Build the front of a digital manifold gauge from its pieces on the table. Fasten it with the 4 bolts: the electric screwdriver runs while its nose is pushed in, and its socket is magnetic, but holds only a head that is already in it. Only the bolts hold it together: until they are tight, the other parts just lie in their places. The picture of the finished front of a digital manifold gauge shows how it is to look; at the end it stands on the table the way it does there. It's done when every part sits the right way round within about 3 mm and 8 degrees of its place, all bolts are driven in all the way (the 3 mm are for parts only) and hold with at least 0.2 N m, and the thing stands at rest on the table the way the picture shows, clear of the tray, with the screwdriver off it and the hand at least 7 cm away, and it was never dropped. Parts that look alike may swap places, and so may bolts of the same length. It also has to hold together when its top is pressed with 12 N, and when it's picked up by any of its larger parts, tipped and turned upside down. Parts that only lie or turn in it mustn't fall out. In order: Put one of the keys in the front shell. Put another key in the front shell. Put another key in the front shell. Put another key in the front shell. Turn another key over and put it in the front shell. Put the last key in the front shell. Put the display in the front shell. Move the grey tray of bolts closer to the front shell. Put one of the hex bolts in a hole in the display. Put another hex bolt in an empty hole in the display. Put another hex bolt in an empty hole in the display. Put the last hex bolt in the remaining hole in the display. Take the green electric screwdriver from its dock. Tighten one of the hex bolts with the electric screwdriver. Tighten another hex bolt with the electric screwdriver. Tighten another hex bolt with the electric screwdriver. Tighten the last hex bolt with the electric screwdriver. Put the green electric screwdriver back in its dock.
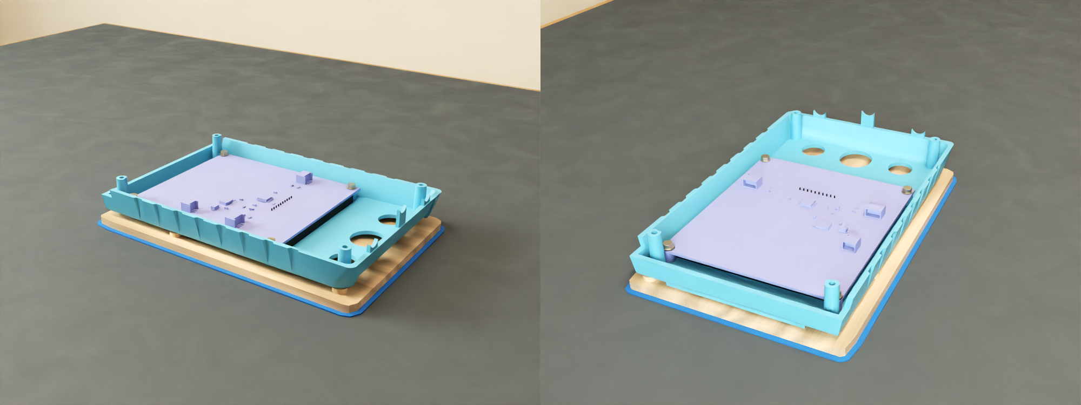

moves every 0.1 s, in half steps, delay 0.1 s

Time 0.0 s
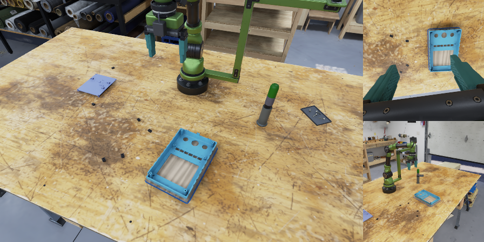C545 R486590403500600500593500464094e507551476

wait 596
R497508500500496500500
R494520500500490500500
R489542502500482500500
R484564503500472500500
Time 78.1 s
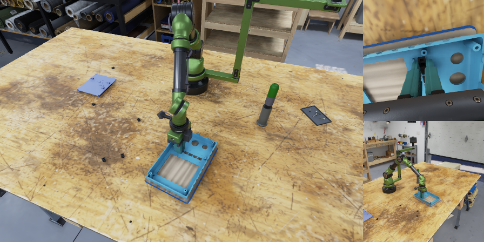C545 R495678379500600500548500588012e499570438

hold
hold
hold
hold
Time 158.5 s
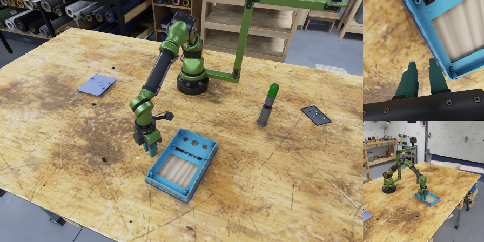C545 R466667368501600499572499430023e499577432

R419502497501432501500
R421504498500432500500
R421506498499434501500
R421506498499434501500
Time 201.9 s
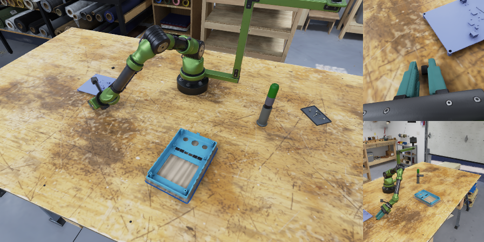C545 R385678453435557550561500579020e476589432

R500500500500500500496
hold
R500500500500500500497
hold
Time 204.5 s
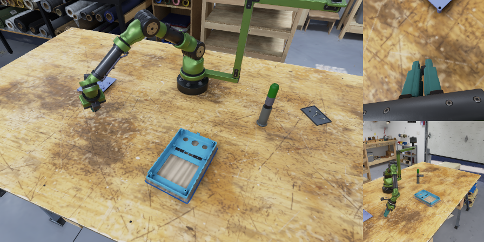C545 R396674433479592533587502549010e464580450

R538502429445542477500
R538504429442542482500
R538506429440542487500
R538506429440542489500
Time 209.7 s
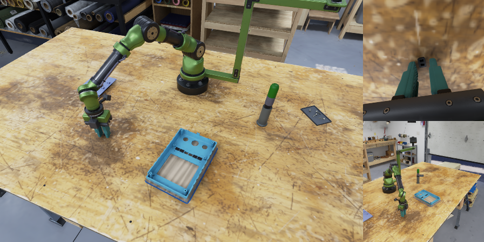C545 R413680401500600500599500488024e466584443

hold
R500500500500500500495
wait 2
R500502500500500500495
hold
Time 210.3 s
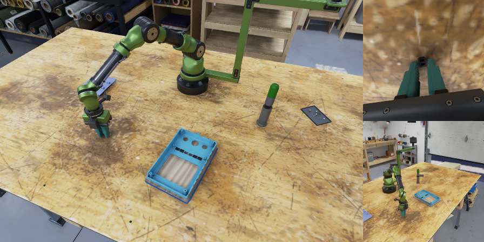C545 R413680401500600500599500488019e466584443

R500500500500500500495
hold
R500500500500500500496
R500500500
hold
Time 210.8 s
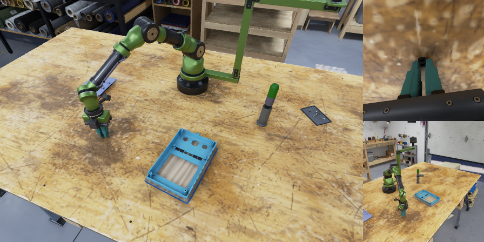C545 R413680401500600500599500487012e466584443

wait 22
R500494500
R500484500
R506468498500504500500
R523450493500514500500
R546448489500528500500
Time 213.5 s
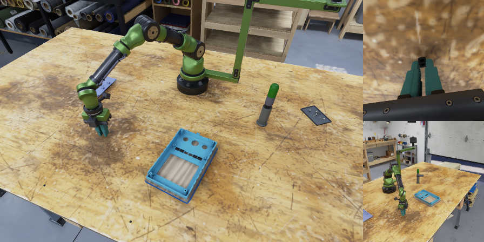C545 R413677401500600500599500486012e467583444

R565466483500540500500
R576482478500548500500
R579490475501550499500
R581494474500550497500
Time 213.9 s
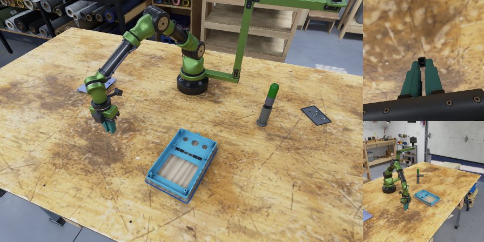C545 R426669397499600500592501461012e477575443

R581496476500552500500
R581496476500552500500
R584496477500550500500
R584498477500550500500
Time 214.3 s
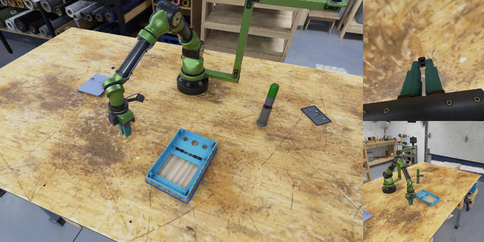C545 R443668392500600500571500430012e488571441

R582498475500550500500
R579500475501550499500
R579502475500550497500e554500489
R581504476499552499500
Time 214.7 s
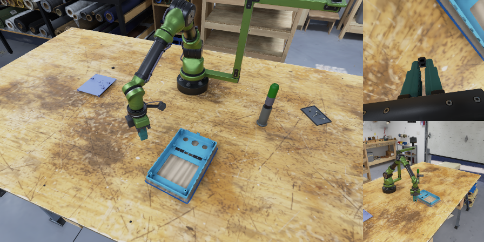C545 R462668386500600501537501407012e502569439

R581504476500552500500
R579504478500550500500
R579506478500550500500
R581506476500550500500
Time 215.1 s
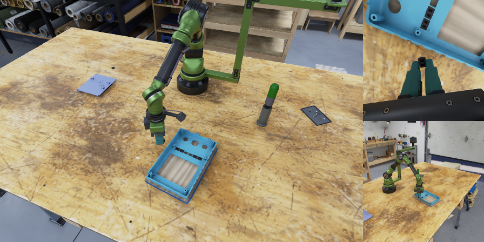C545 R477668382500600500505500400012e511569438

R579506475500550500500
R578508476500550500500
R574514477500546500500
R559518482500536500500
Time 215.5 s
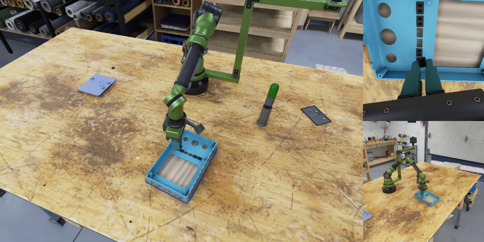C545 R496670376500600501464501407012e524573436

R532524491500520500500
R510522496
R503512500499502499500
hold
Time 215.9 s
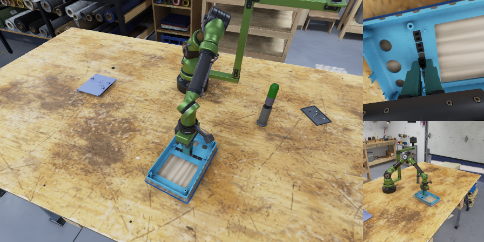C545 R503675374500600501452501412012e527575435

hold
hold
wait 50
R500502500
R501508499503500500500
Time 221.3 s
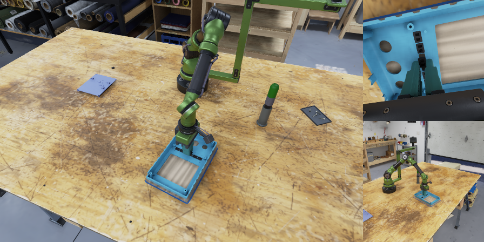C545 R502675374500600500452500412012e527575435

R503514497
R501510499
R500504500
R499502499
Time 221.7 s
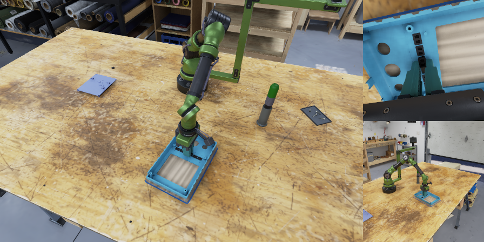C545 R503677374500600501452501412012e527576434

R499502499
hold
R501502501
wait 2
R501504501
hold
R501506501
hold
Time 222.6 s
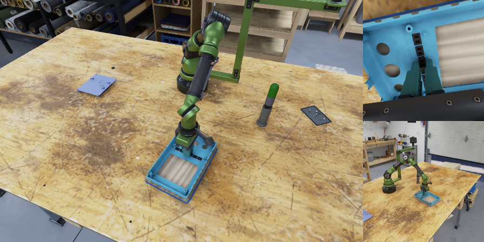C545 R503677374500600501452501412012e527576434

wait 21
R501504501
R500500503
hold
hold
hold
R501500499
R501502499
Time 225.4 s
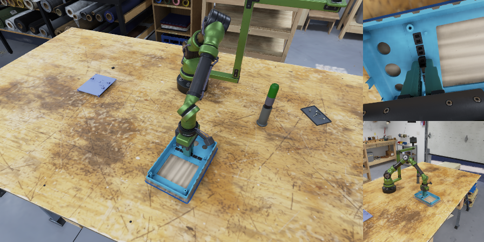C545 R503677374500600501452501412012e527576434

hold
hold
R499500501
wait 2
R497502500
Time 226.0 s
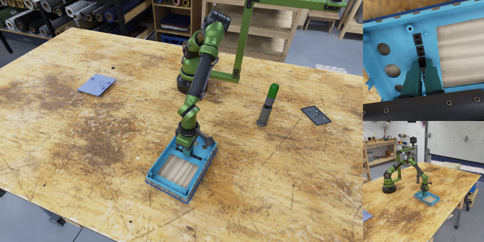C545 R503677374501600501452501412012e527576434

hold
R499502501
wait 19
R499502501500500500514
R497502500500500500504
hold
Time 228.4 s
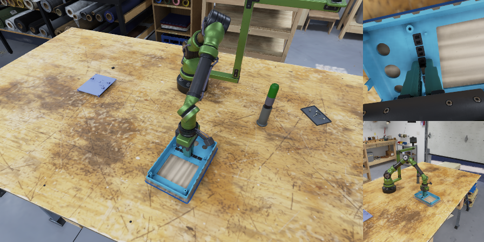C545 R503678374501600501452501412012e527576433

R500500500
R503500500500500500495
hold
hold
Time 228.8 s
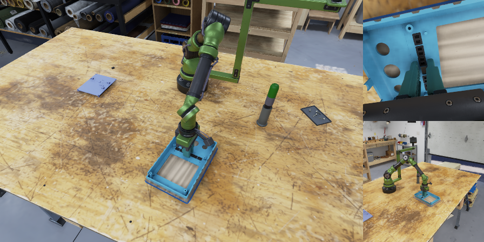C545 R503678374501600501452501412016e527576433

R500500500
R500500500500500500495
hold
hold
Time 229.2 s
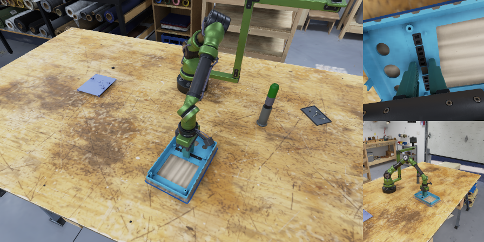C545 R503678374501600501452501412021e527576433

hold
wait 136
R500496500
R500486500
R493472507500502500506
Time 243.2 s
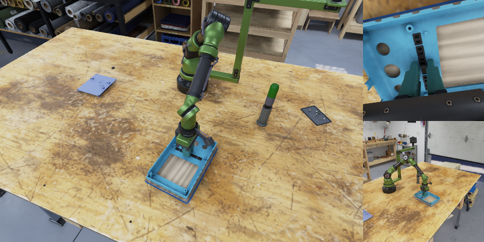C545 R503676374501600501452501412016e527576434

R477464526500508500500
R460464546500516500500
R444476563500522500500
R433490573501524501500
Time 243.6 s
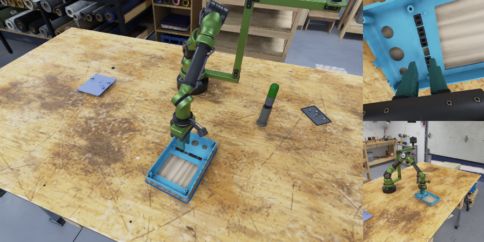C545 R495670383501600501443501418022e524569440

R430496581503526500500
R430496584501526499500
R430496584500526500500
R431496582500526500500
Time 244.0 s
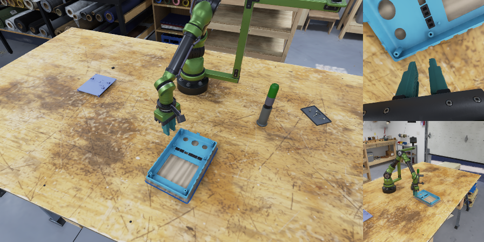C545 R482669398501600501430502428022e520564445

R432496580501528501500
R429494579501530501500
R427494578500530500500
R425494575500530500500
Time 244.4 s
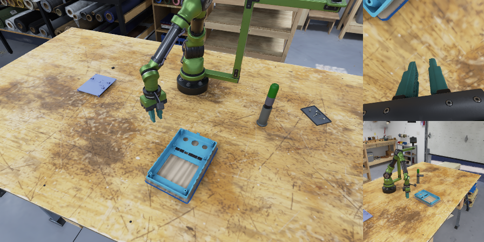C545 R467668415501600500417501445022e514560451

R422496575501532501500
R422498575501534501500
R423498576500536500500
R426498579500536500500
